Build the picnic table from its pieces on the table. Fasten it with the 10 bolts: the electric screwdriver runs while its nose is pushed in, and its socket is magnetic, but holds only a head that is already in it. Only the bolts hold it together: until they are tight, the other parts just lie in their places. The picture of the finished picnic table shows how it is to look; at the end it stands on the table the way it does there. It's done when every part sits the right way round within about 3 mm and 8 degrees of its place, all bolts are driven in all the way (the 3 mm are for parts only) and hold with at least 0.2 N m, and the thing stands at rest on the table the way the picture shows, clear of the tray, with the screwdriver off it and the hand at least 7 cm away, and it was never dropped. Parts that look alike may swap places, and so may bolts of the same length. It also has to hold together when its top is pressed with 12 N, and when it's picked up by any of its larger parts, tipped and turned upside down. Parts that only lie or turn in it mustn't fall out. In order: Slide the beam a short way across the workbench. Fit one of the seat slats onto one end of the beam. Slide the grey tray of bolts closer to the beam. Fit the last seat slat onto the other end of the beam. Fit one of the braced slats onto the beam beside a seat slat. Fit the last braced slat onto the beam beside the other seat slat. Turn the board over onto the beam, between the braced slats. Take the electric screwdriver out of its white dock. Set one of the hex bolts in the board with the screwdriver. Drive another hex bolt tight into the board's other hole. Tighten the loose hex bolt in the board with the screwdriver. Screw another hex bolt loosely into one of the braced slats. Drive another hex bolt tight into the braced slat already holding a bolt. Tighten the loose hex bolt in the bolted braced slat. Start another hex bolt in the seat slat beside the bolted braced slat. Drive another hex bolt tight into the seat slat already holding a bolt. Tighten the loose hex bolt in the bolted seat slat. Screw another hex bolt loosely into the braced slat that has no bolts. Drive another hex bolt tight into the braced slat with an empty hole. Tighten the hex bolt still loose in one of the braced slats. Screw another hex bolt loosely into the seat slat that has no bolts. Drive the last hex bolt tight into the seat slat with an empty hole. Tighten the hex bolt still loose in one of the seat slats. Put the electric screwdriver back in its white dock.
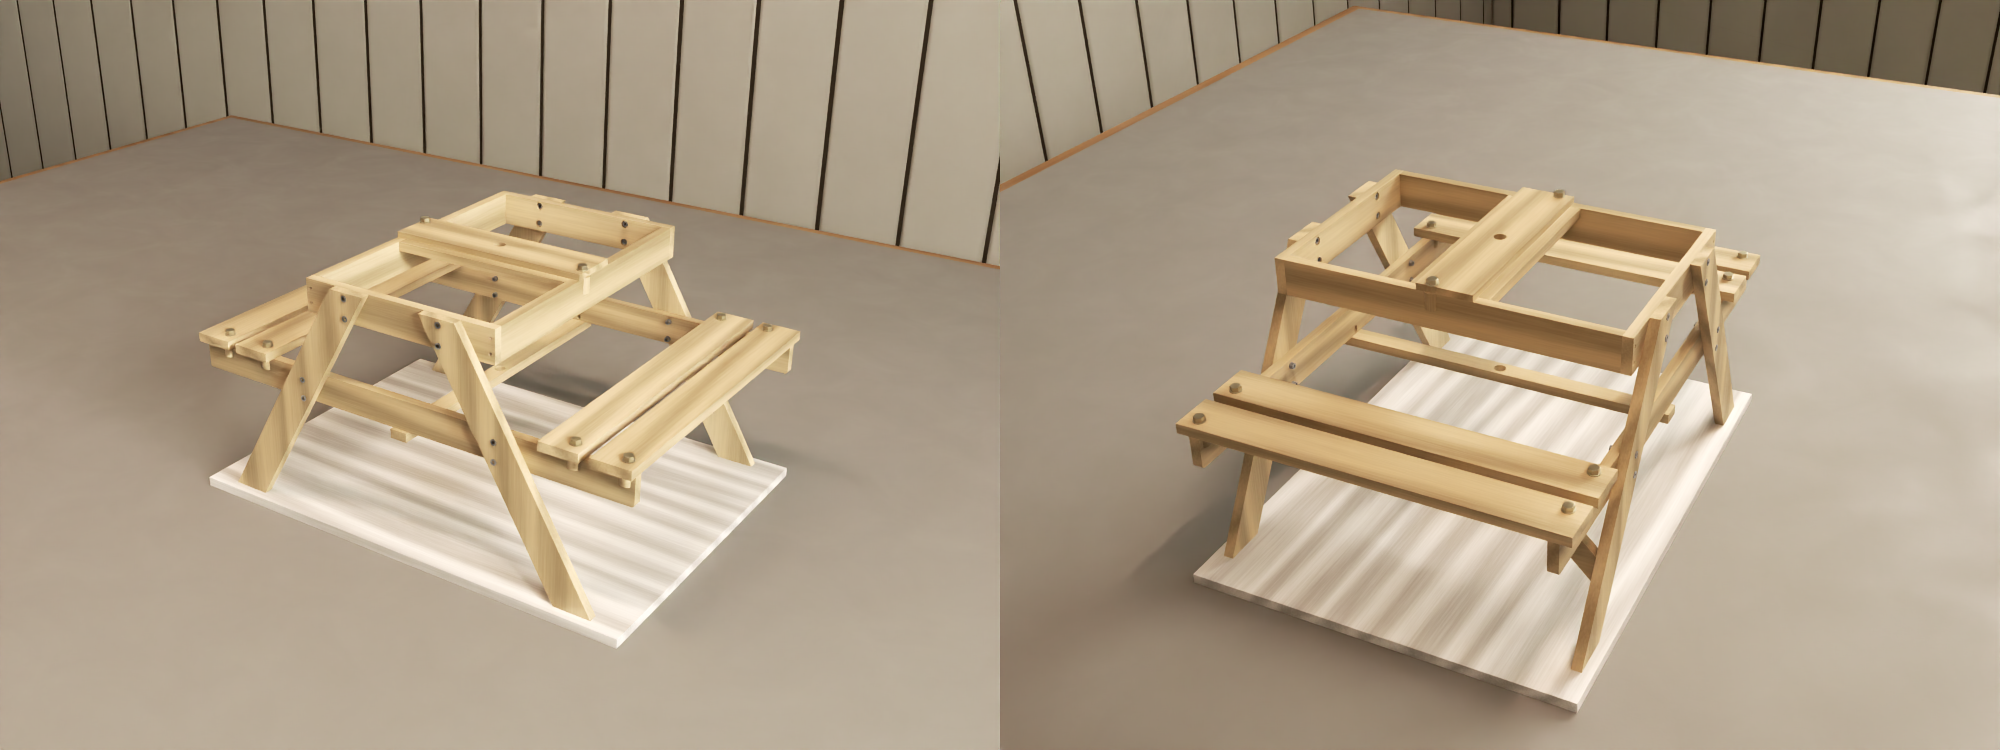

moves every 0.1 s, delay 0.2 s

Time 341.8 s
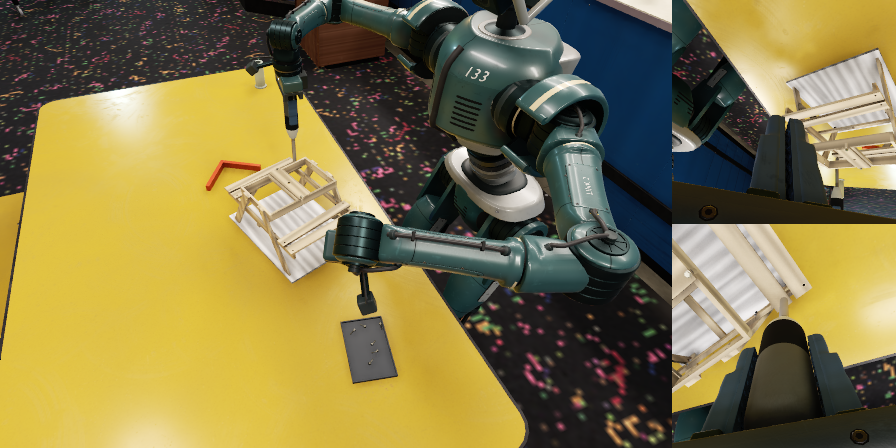C545 R469656507500600500471500596036e497610576 L510651382509581558401501515001e580610342

hold
R500503499
R501503500
hold
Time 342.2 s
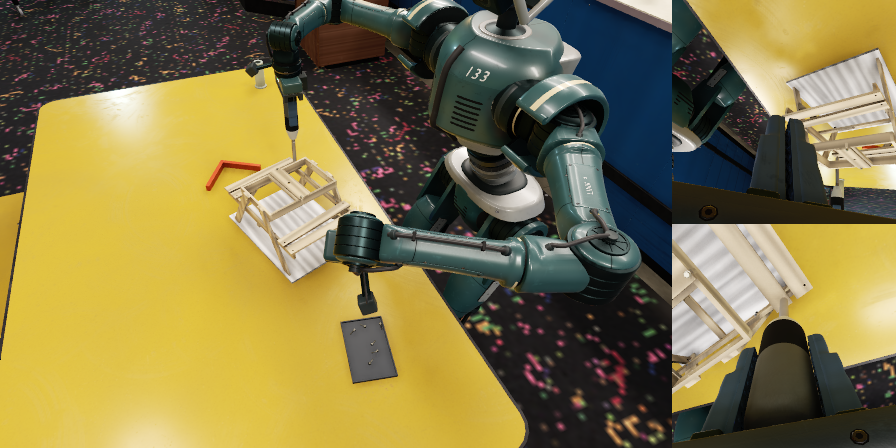C545 R469657507501600500471500596036e496610575 L510651382509581558401501515001e580610342

R501503501
R500503501
R499503501
hold
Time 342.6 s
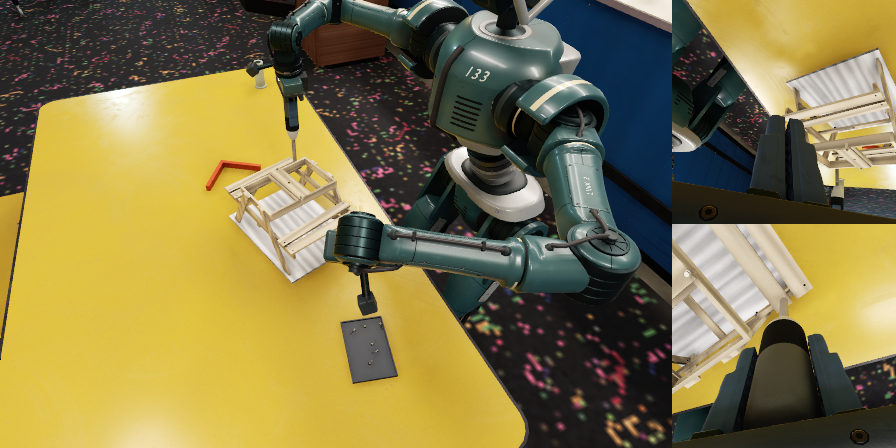C545 R469657507500600500471500596036e497610576 L510651382509581558401501515001e580610342

R498503501
R498503500
R500502500
hold
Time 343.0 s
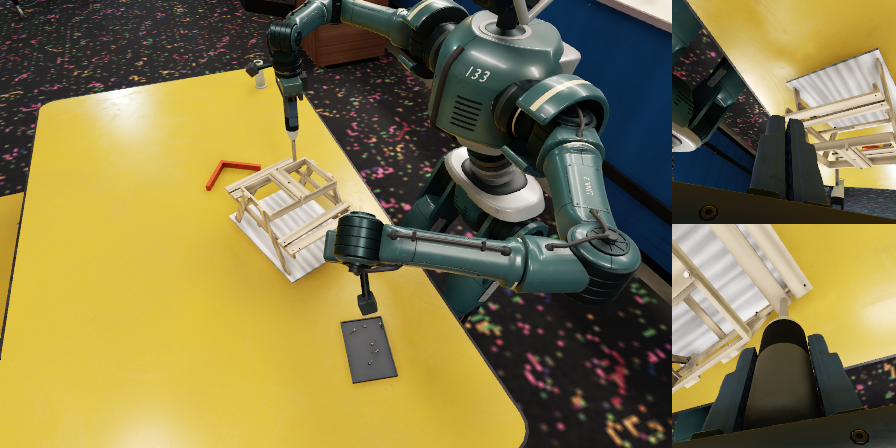C545 R469657507501600500471500596036e497610576 L510651382509581558401501515001e580610342

hold
hold
hold
hold
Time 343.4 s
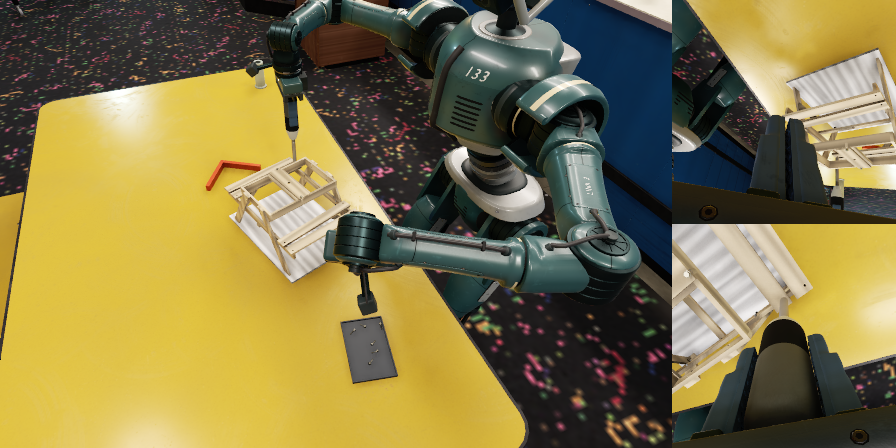C545 R469657507500600500471500596036e497610576 L510651382509581558401501515001e580610342

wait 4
R500501500
R500499501
R500499504497500501500
R501499509492500502500
R502500514488500502500
R503501518486500503500
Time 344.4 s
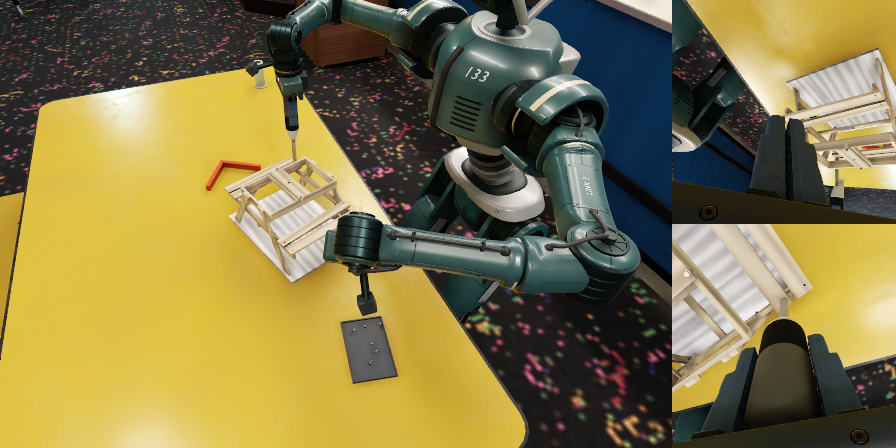C545 R469657507500600499471501596036e498610577 L510651382509581558401501515001e580610342

R504503519485500503500
R503504519485500503500
R502504516487500502500
R502504513489501502500
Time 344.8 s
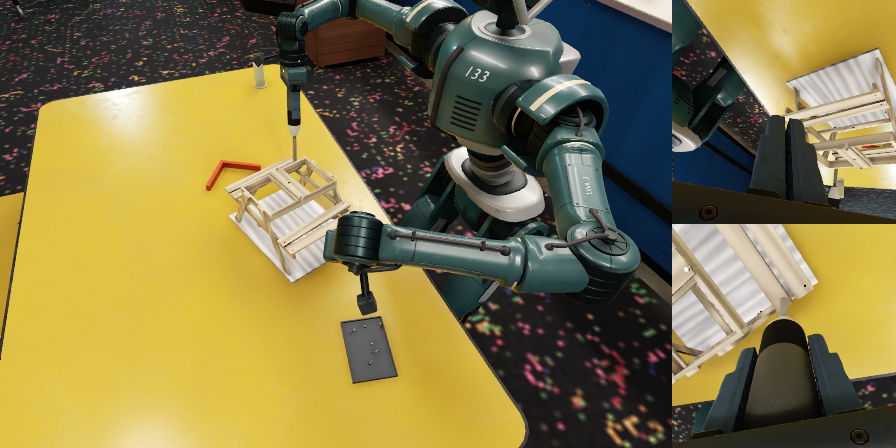C545 R470658515497597478471520593036e512611589 L510651383509581558401501515001e580610342

R501502509493501502500
R501499505
R500495503500500500500
R500491503
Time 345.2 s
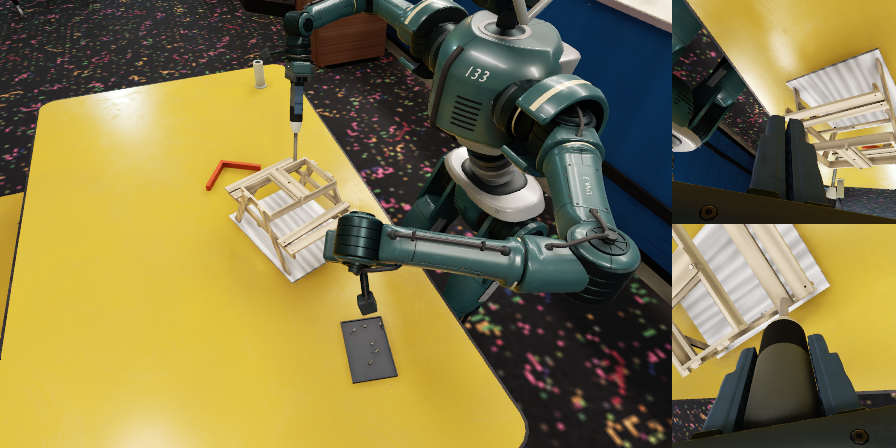C545 R471660521494592461470535589036e525610596 L510651383509581558401501515001e580610342

R501483504
R502474504
R504471493498500500500
R507472478496501500500
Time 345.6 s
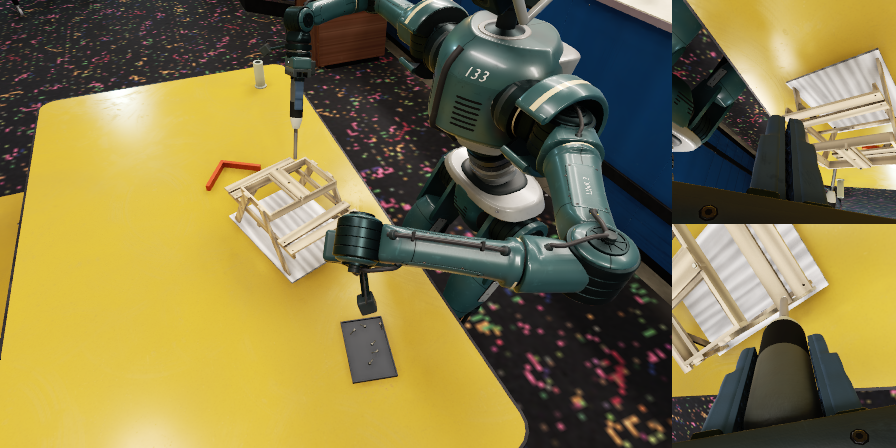C545 R471656522494592461470535589036e527610597 L510651382509581558401501515001e580610342

R511475467495501500500
R513477462494501501500
R514479460493501501500
R514480459493501500500
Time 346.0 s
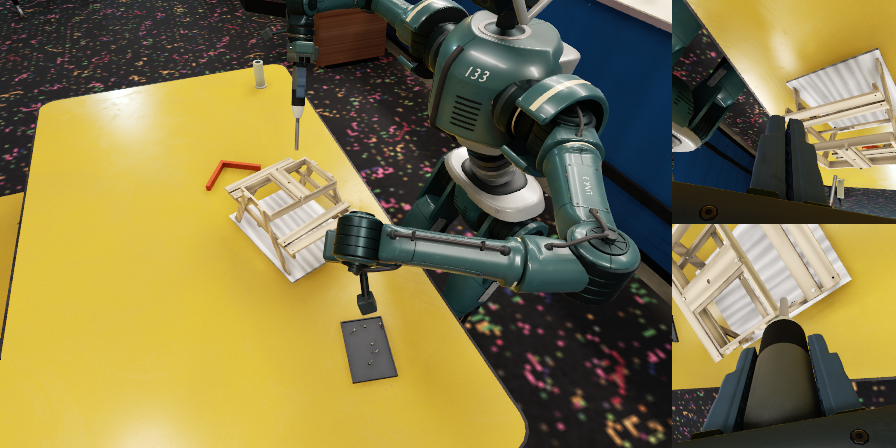C545 R474644515493590457471539587036e523610595 L510651382509581558401501515001e580610342

R513480459493501500500 L496500508
R513480461493501500500e478493486 L491500518
R513480461493501500500 L484500529
R513480459493501500500 L479500536
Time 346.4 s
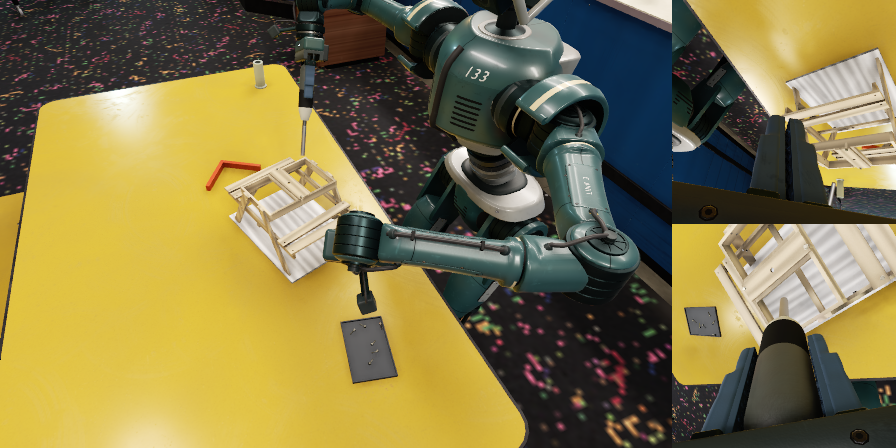C545 R480636497492586449472547584036e514609590 L509651384509581558401501515001e579610342

R513480458493501501500e474491478 L477500541
R513479459493501501500 L477499542
R513480460493501500500 L478498542
R513481460493501500500 L477497541e468495517
